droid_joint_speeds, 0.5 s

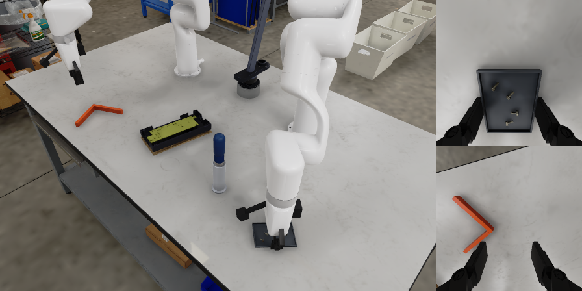R joints 16 13 -29 119 8 50 -5, 545 -431 134, 0 0 -100, -23 -97 0, 69. L joints -9 25 -14 125 11 32 -76, 506 526 16, 0 0 -100, -70 -72 0, 78. Camera 1011 800 818, -54 -52 -66, -70 72 0

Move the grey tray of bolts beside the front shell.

[0.00, 0.00, 0.00, 0.00, 0.00, 0.00, 0.00, 0.22, 0.02, -0.08, -0.02, 0.01, -0.04, 0.07, 0.03, 0.24]
